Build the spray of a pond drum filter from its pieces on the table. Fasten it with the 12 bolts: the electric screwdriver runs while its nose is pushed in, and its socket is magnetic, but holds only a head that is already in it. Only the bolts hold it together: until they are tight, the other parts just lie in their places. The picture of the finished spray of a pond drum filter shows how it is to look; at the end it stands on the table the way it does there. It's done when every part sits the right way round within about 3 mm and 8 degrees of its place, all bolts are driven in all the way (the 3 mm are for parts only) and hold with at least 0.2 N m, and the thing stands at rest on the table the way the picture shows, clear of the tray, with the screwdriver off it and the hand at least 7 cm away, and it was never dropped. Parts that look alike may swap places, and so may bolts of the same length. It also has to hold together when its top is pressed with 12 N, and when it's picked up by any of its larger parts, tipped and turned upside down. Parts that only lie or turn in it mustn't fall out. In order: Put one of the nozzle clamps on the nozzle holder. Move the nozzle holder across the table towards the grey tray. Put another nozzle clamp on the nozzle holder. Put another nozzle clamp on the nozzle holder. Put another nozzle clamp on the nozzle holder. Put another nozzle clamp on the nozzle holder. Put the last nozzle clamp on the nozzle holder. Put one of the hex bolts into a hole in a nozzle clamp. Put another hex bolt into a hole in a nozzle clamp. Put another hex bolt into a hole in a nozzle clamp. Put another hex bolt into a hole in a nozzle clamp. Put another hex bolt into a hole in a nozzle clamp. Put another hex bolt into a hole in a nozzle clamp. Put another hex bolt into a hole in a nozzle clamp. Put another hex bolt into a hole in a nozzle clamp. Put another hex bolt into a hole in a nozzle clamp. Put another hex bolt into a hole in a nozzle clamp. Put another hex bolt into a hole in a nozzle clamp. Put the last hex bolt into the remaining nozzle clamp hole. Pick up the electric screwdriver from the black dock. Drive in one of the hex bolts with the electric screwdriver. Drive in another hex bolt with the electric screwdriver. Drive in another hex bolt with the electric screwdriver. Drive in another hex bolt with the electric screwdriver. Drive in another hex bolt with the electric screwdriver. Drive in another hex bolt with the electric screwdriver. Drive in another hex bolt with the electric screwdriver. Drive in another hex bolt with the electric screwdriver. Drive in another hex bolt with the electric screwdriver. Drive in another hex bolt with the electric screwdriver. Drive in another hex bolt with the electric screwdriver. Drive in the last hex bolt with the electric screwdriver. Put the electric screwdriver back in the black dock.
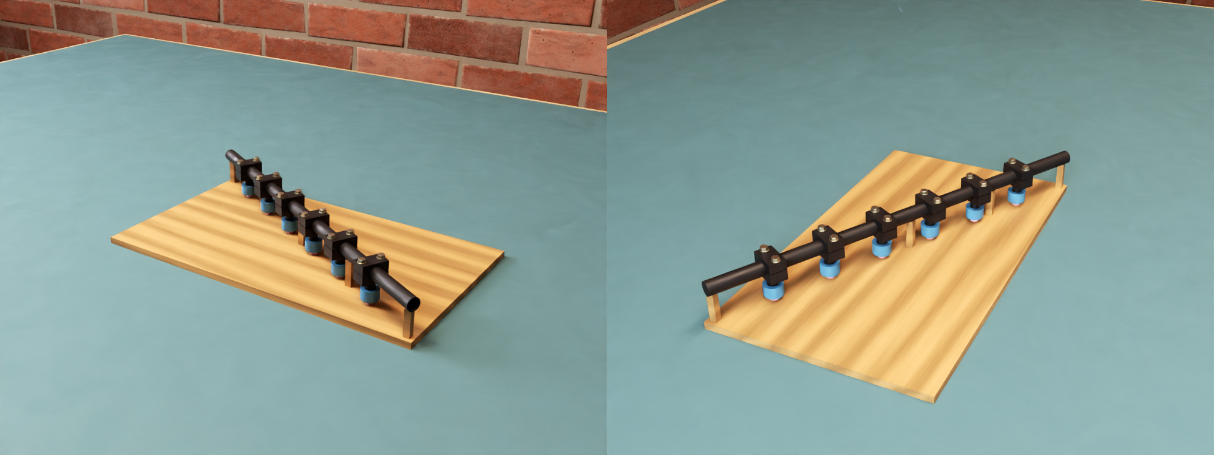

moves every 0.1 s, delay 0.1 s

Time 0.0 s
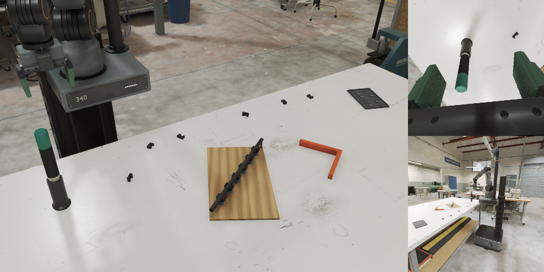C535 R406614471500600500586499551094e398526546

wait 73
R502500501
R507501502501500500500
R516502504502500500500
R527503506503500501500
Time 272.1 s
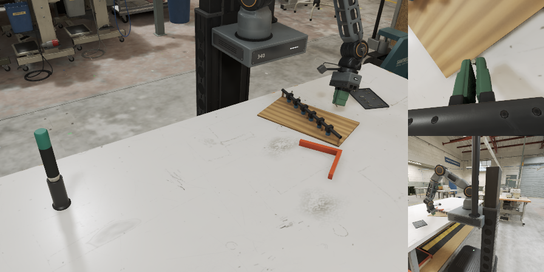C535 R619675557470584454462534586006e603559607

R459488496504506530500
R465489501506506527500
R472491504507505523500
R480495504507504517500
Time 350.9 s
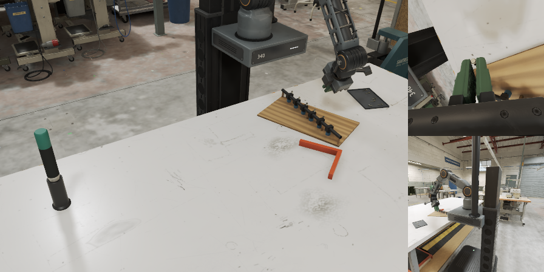C535 R610664567498580560535557425006e584563589

R458498501502507472500
R461499504497508473500
R464501506493510473500
R465503508489511475500
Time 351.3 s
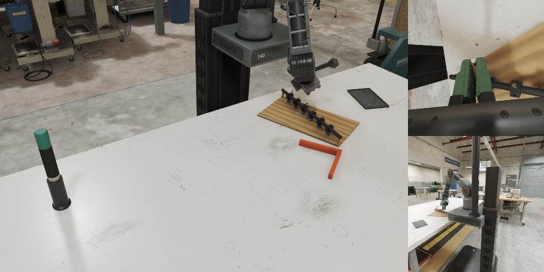C535 R592663567537570560548541422006e565559585

R465504508487511478500
R469507508486510482500
R475511508486509486500
R485512505491506492500
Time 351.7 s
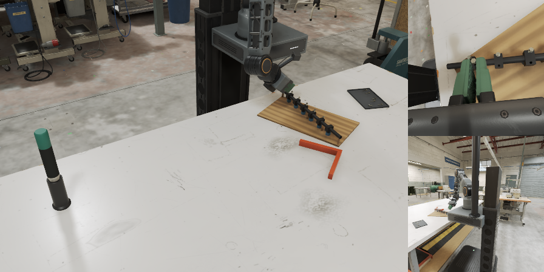C535 R577665570569561539542509410006e546557585

R494510503496503497500
R498507501
hold
hold
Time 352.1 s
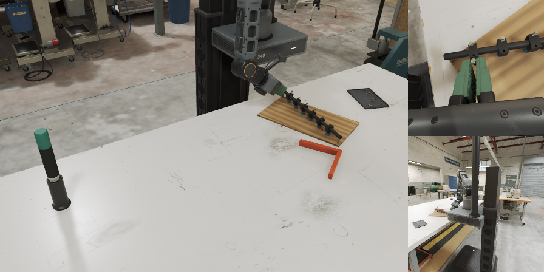C535 R573669572576559529537498407006e540560584

hold
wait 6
R500500500499500499500
hold
R500500500500500500500
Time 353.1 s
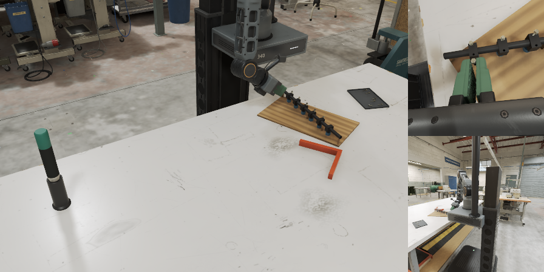C535 R573669571576559529537497407006e540560584

hold
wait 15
R501501500
R505503502
R509506505499500500500
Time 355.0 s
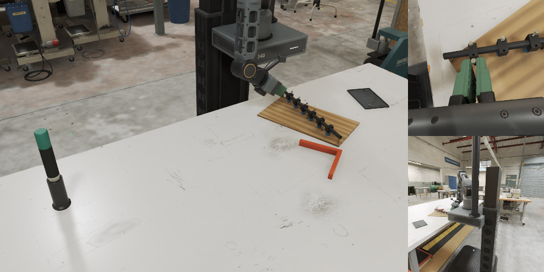C535 R573670572576559529537497407006e540560584

R510507507498500499500
R509507507
R505505504
R502502501
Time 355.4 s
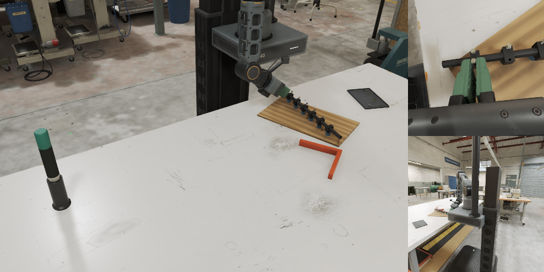C535 R577673574576559528537496407006e542561583

R500501500
R500501499
hold
hold
